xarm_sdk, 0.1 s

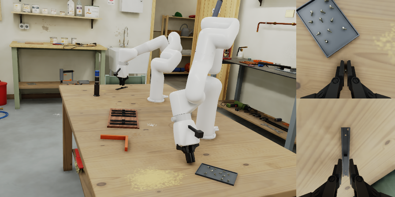R 213 -708 52, 0 0 -100, 60 -80 0, 16. L 292 585 30, -6 50 -87, 99 12 0, 6. Camera 873 1490 560, -37 -89 -27, -93 36 7
right.set_servo_cartesian([212.8, -707.7, 52.0, -179.9, 0.0, 36.5])
right.set_gripper_position(152)
left.set_servo_cartesian([291.6, 585.4, 29.6, 180.0, -30.0, 96.7])
left.set_gripper_position(59)

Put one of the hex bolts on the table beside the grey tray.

right.set_servo_cartesian([212.9, -707.6, 51.1, -179.9, -0.1, 36.5])
left.set_servo_cartesian([291.6, 585.5, 29.6, 180.0, -30.0, 96.7])
left.set_gripper_position(202)
